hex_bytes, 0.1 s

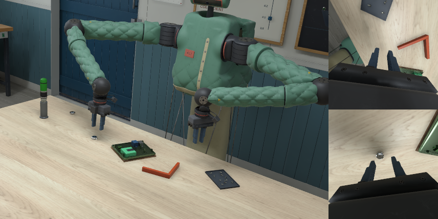R -259 824 1889, -4 100 -3, 79 2 -61, 45. L 228 767 1694, 0 100 0, -87 0 -49, 24. Base. Camera 898, 3 35 94, 100 -9 0

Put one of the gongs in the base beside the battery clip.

8027E685B800800800977800800800800800800C6F800800800
